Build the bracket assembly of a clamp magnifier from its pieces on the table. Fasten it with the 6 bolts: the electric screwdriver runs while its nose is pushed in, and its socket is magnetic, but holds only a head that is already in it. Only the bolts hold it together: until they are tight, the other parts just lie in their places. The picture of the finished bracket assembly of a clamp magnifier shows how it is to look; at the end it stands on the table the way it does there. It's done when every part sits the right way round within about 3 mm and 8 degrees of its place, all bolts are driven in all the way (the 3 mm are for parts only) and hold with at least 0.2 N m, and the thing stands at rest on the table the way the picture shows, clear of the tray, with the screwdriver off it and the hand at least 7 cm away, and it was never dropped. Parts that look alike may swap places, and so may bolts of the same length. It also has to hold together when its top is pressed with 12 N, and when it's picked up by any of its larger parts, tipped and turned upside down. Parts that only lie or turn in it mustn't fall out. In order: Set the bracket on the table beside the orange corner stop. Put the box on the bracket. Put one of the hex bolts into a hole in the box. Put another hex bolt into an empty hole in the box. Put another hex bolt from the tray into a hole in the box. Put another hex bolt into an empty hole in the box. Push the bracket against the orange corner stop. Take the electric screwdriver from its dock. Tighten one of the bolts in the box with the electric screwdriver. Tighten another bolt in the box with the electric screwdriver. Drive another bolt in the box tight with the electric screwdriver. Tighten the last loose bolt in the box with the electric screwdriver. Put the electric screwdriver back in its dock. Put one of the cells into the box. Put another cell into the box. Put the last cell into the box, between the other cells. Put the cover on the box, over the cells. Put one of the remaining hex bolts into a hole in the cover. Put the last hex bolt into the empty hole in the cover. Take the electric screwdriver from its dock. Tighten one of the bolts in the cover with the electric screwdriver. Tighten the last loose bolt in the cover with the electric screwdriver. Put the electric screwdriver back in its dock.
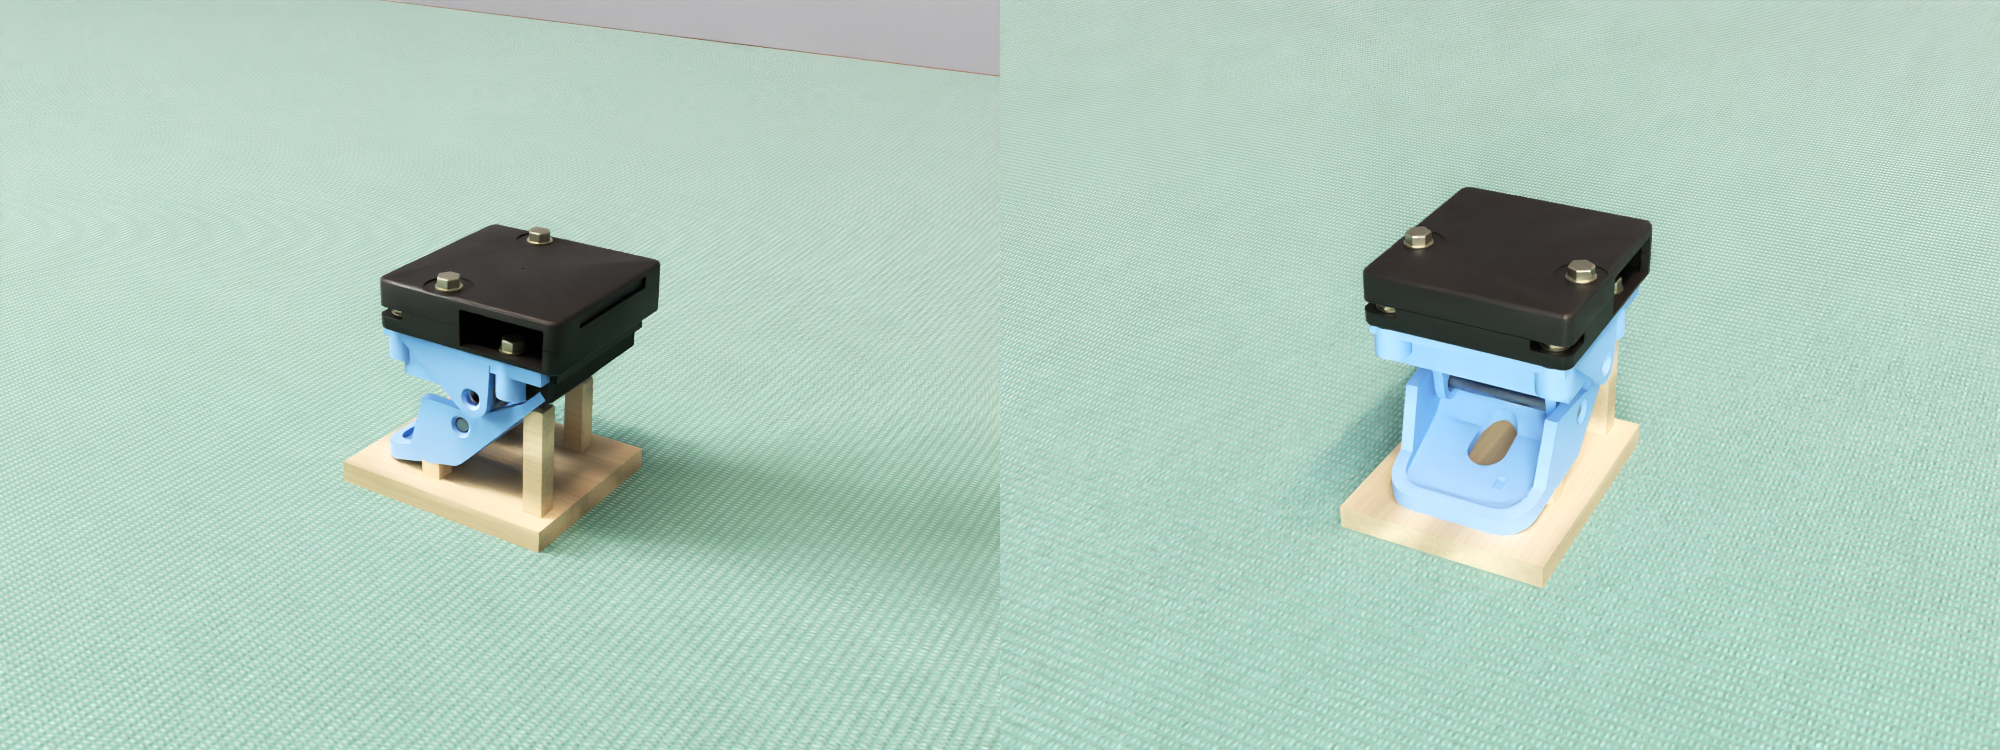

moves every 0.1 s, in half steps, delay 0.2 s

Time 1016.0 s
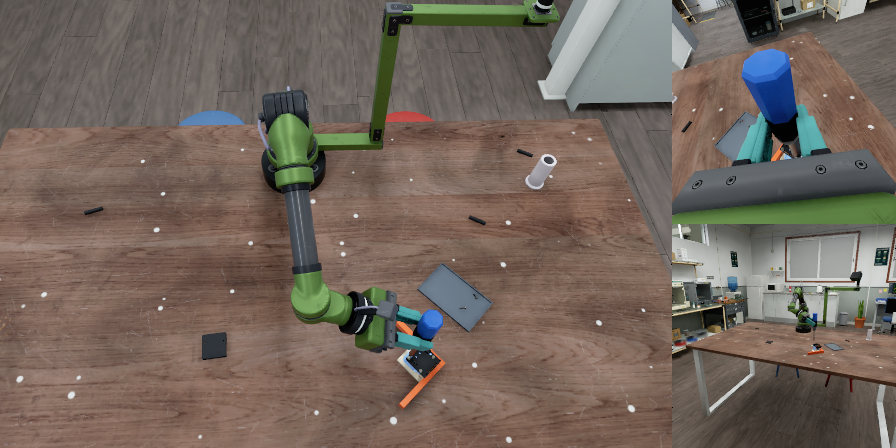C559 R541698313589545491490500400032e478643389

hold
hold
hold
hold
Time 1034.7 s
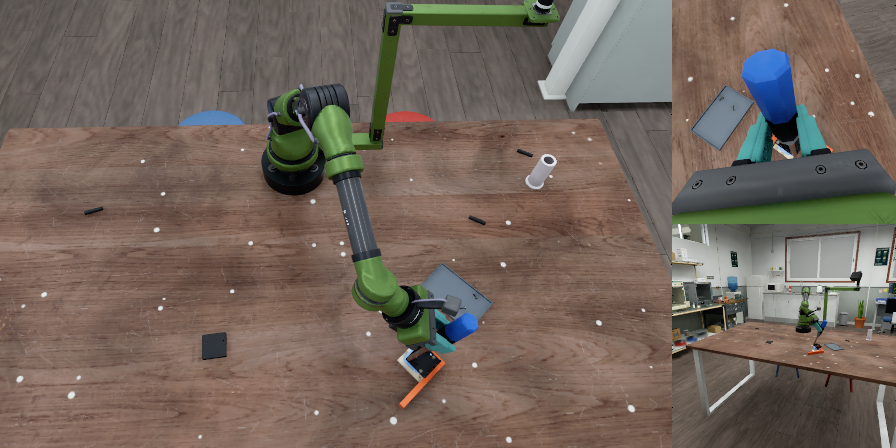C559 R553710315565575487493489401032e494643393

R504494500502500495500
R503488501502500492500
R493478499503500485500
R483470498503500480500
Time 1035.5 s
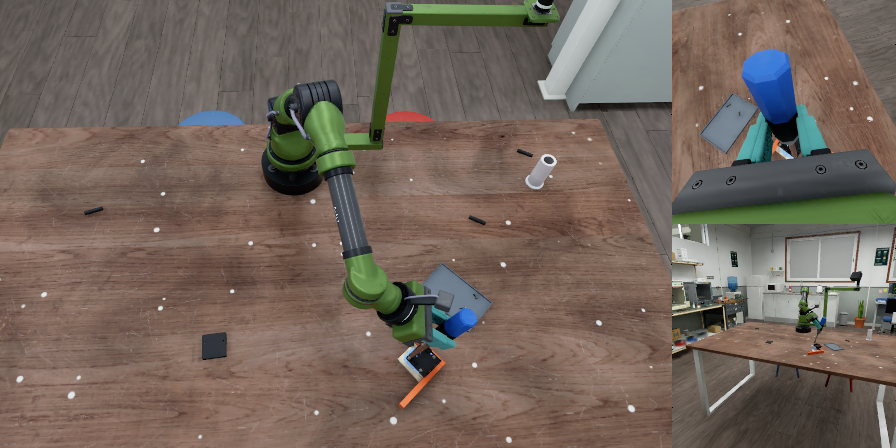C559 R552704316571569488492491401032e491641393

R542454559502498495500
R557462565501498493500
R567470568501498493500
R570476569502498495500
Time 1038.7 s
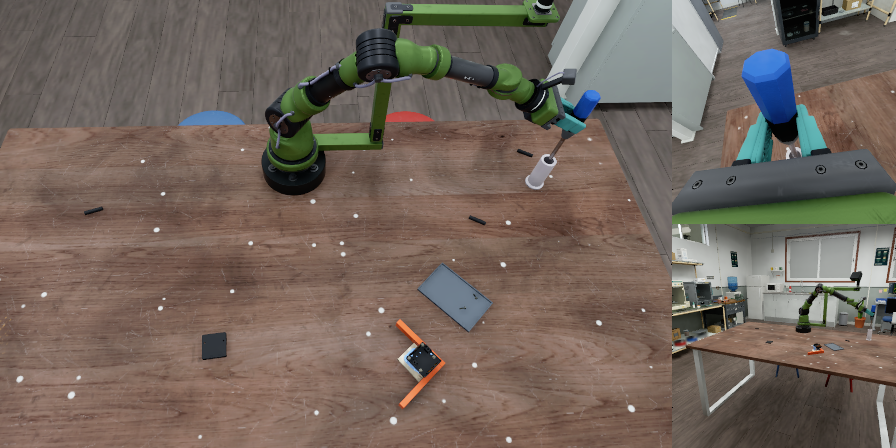C559 R638693436589546496495500400032e517638420

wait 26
R500502500
R500510500
R499526498
R497540499
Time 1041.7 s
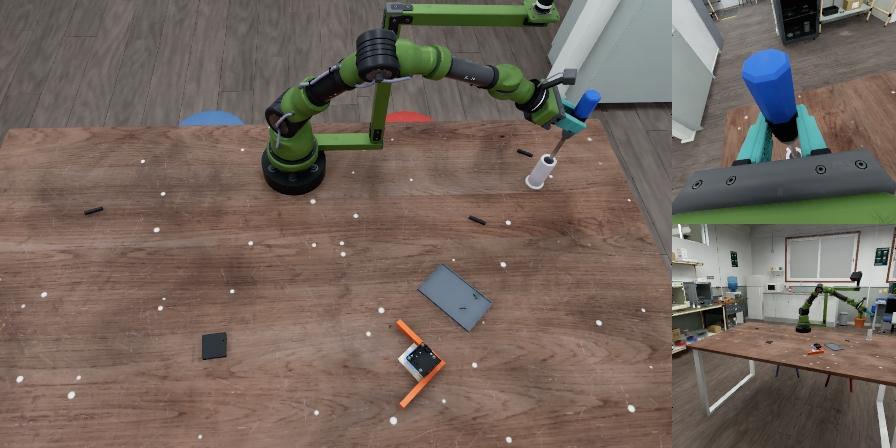C559 R639694436589546496496500400032e517638420

R498552501
R501558502
R500558500
R498554501
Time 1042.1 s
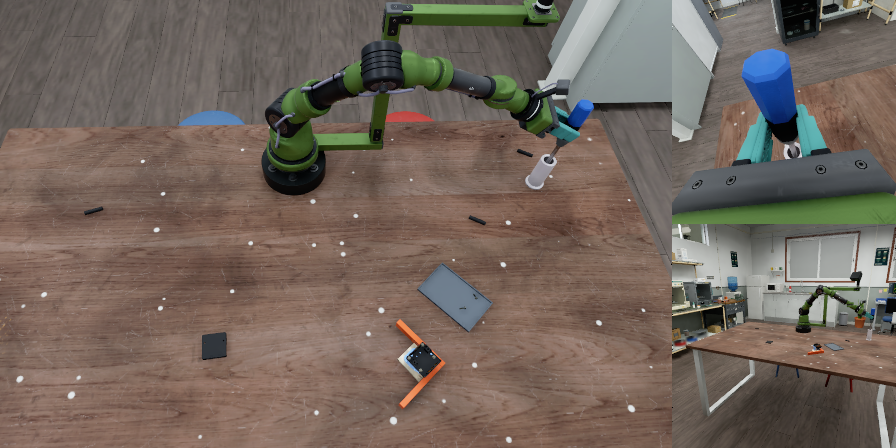C559 R639703436589546496496500400032e522644415

R498544501
R500534500
R499522498
R499516498
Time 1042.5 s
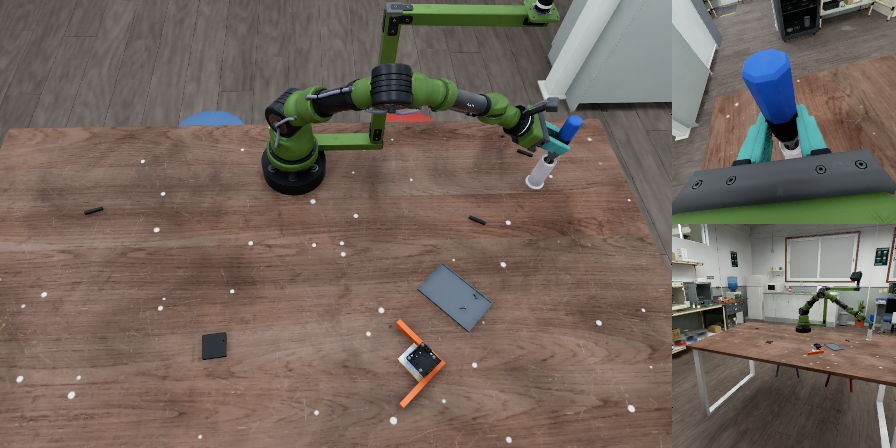C559 R638714436589546496496500400032e525649412

R500510500
R500504500
R500500500
hold
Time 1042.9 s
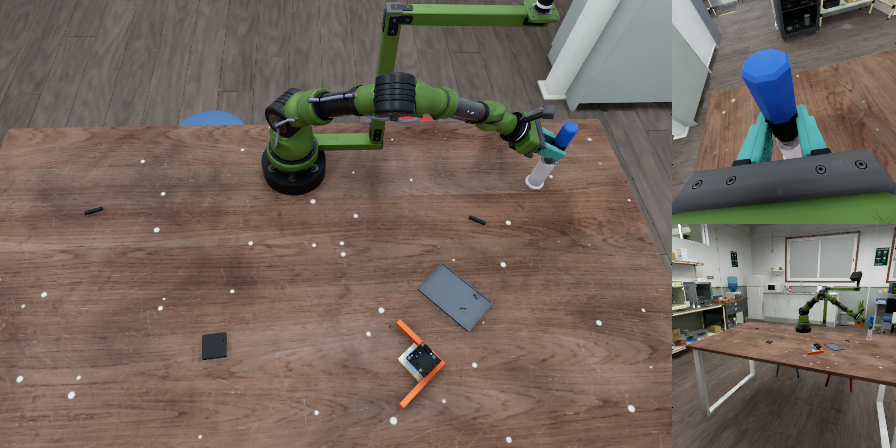C559 R638718436589546496496500400032e526652410

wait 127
R500500500500500500533
hold
hold
hold
hold
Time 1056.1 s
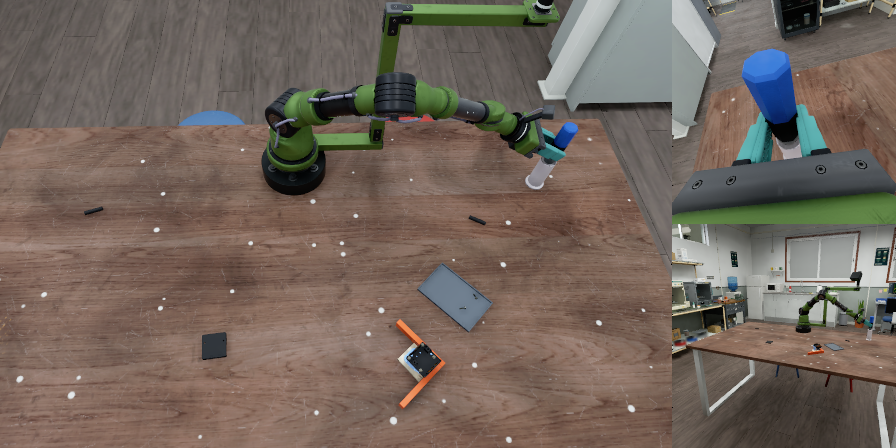C559 R638718436589546496496500400032e526652410

hold
hold
hold
hold
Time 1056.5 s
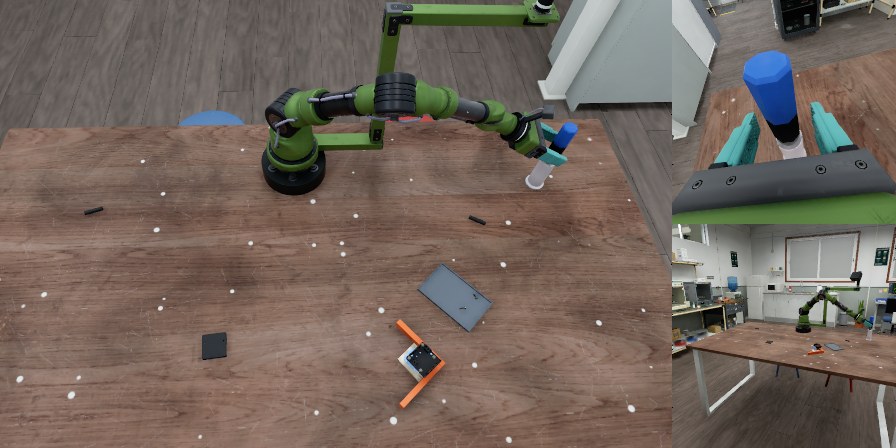C559 R638718436589546496496500400065e526652410

R496500500
R491500500
R477498499
R460494502
R444492506
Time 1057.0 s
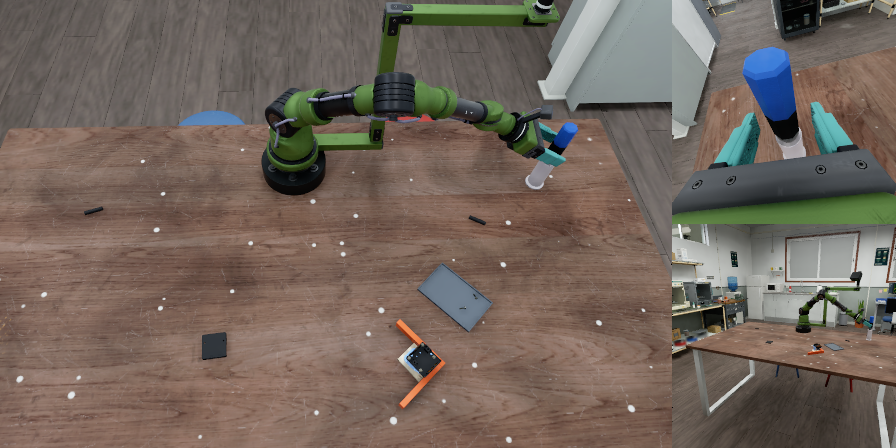C559 R637718436589546496496500400065e526651410

R434494509504504503469e461470492
R431510520508510507500
R434528534514516513500
R455546550519524517500
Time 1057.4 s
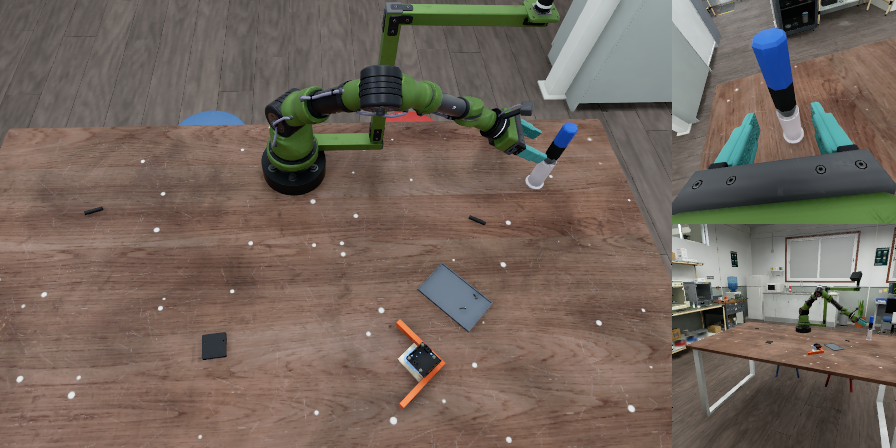C559 R624717437588547495493502400064e519646408

R483558560522530520500
R521558562522530520500e568548531
R550552557520526516500e577578514
R567544550517522514500e578596509
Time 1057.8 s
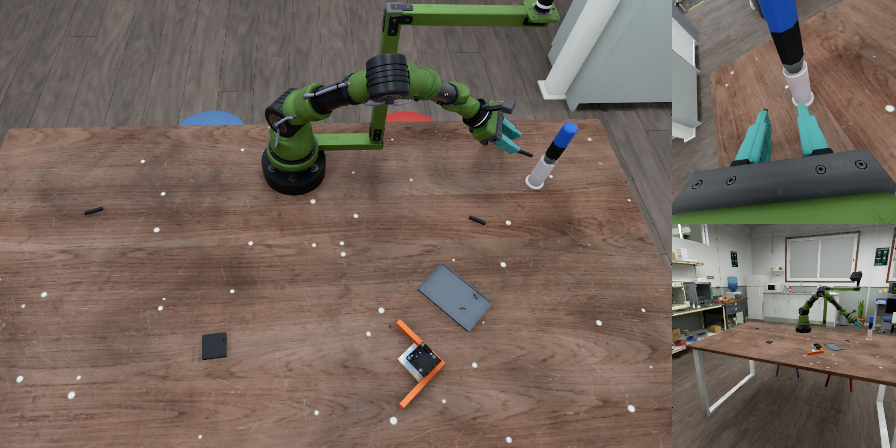C559 R617727448580559487474514404034e522645414

R573536541513520511500e570600514
R559526527508514507500e549582514
R538514515505508504500e528554509
R519504505503504501500
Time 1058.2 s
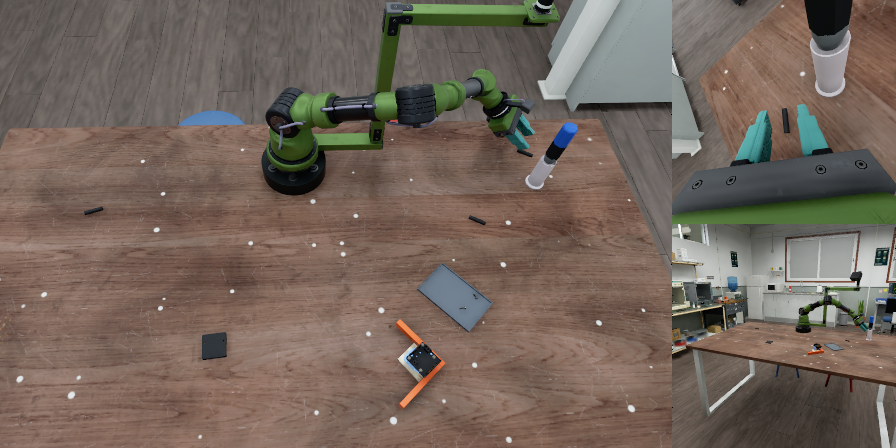C559 R631736459571568482457521412034e539664418

R506500503
hold
hold
hold
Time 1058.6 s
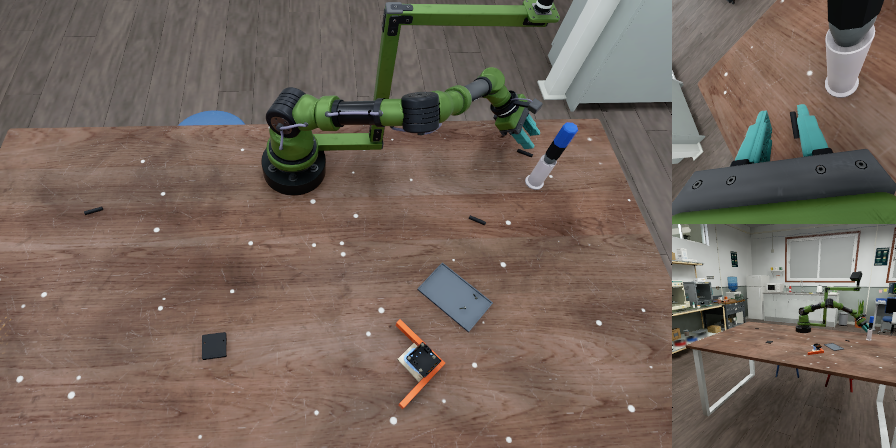C559 R635737460570569481455522414034e542671419

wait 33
R500500500500500500486
R502504499e502508495
R503508498
R507520496e506528490
R509530495500498500500
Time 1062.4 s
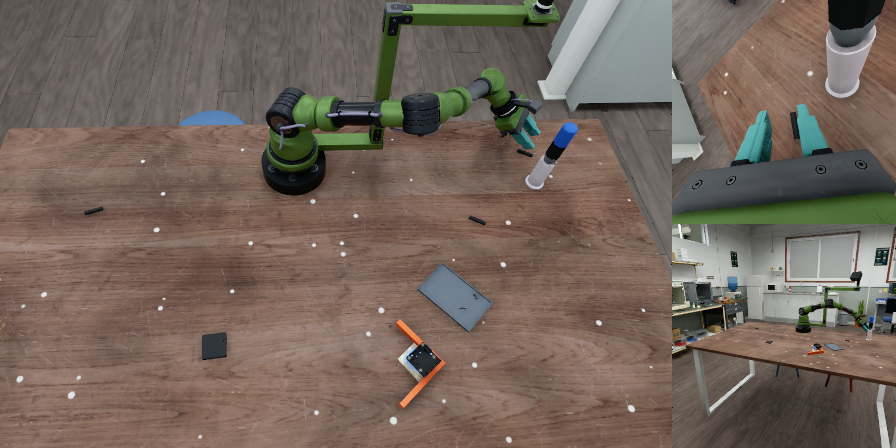C559 R635738460570569481455522414034e543672419

R510538492
R509536495e508528498
R505530497
R503520496
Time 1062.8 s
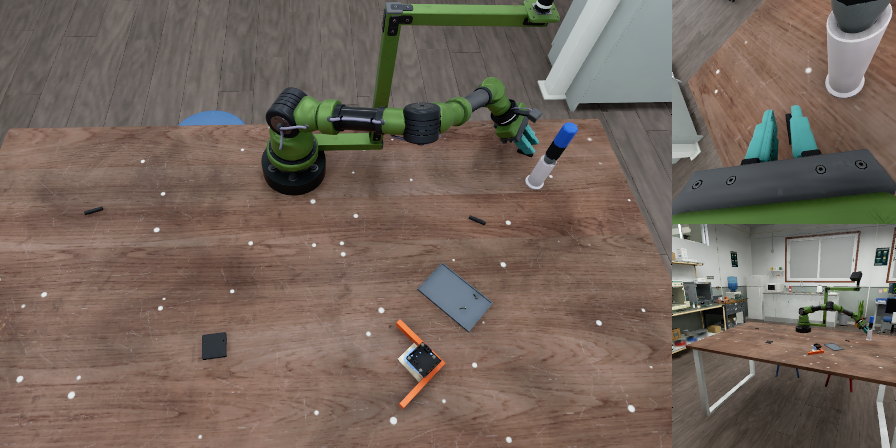C559 R637745459570569482456522413020e544678418

R502512499
R500508500
hold
hold
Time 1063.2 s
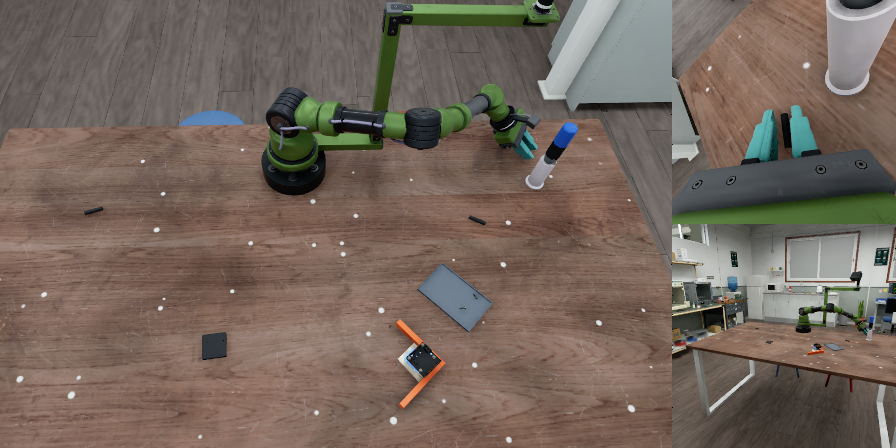C559 R637749458570569482456522413020e545681418

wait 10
R500500500500500500496
hold
hold
R500500500500500500496
hold
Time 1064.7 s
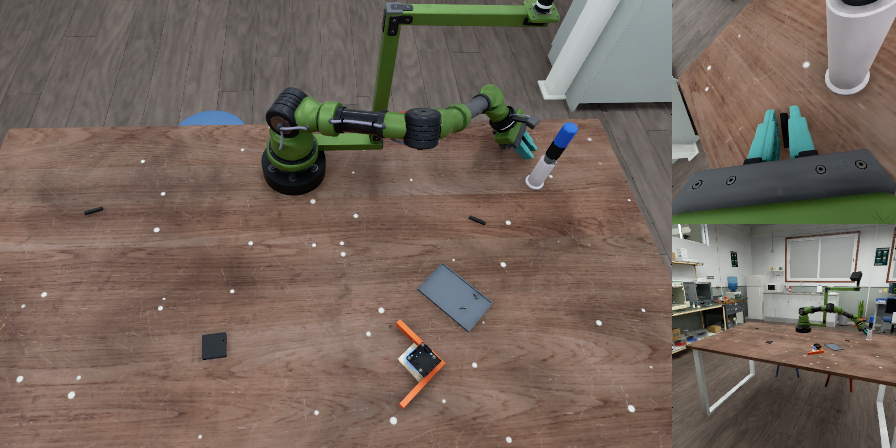C559 R637749458570569482456522413016e545681418

R500500500500500500497
hold
R500500500500500500497
hold
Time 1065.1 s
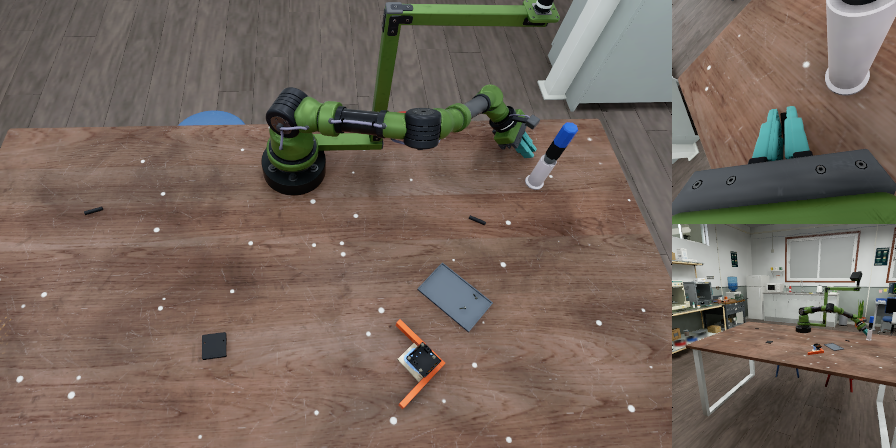C559 R637749458570569482456522413010e545681418

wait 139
R500498500
R500494500
R493486499
R486474499
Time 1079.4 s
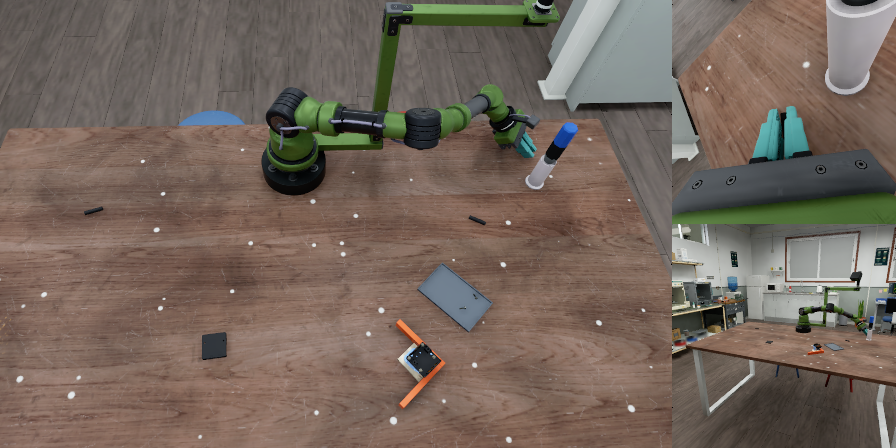C559 R637749458570569482456522413009e545681418

R472464495497498499500
R455460489496494500500e474458469
R441460480492492502500
R433460471489490501500
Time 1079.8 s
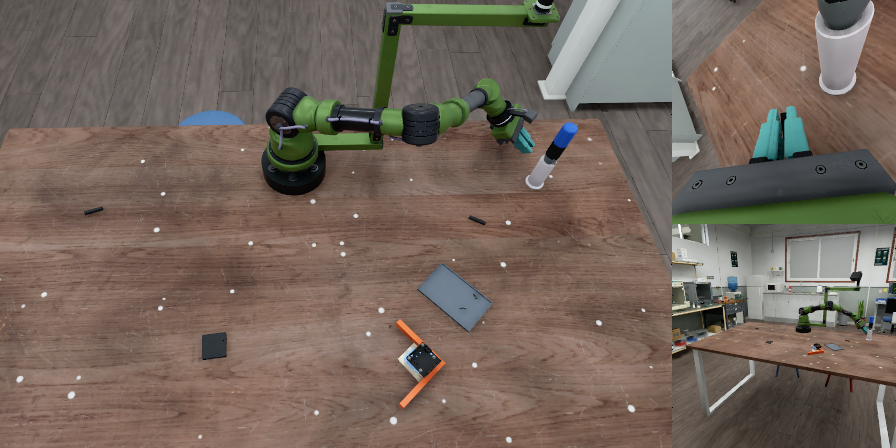C559 R633742457571568482457521412009e543676416

R435464458489492501500e450450455
R444474440491496500500
R454484422494502501500
R462492407495506503500e445478451
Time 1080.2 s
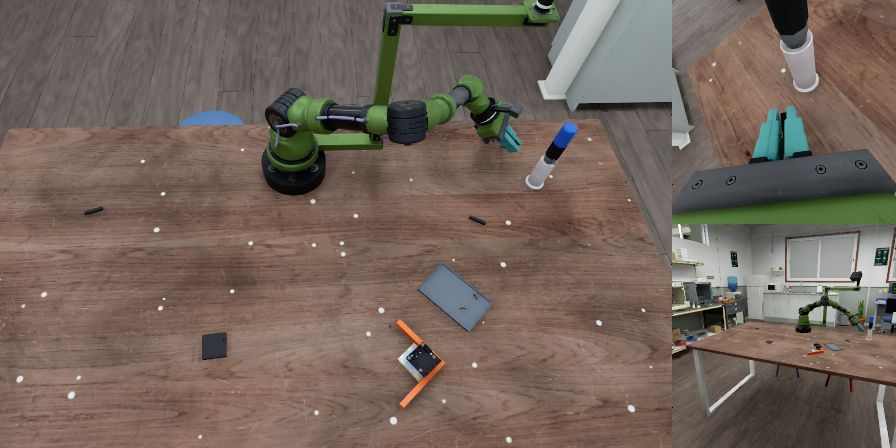C559 R619734450571568482462515408009e534665407

R462496400497508502500
R462496400498510501500
R460498399497510502500e437486457
R457496398497510502500
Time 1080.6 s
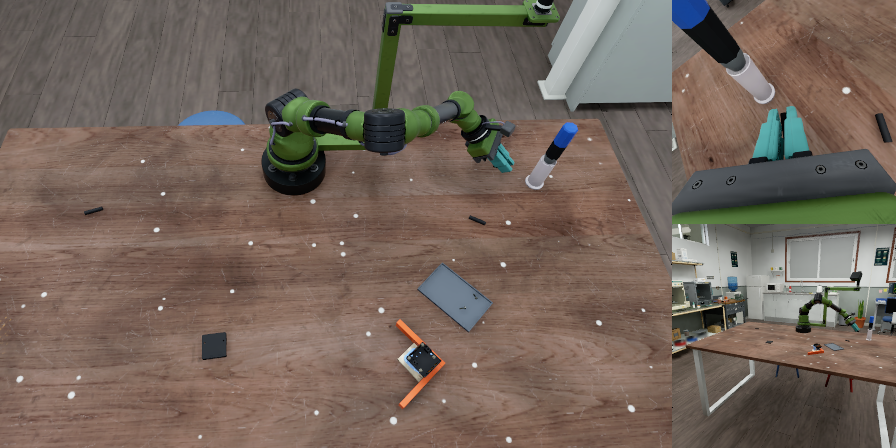C559 R610732430570567476459511410009e522659396

R456496401497510502500
R455496406496508500500e434490468
R453498407497508499500
R452496410498508501500
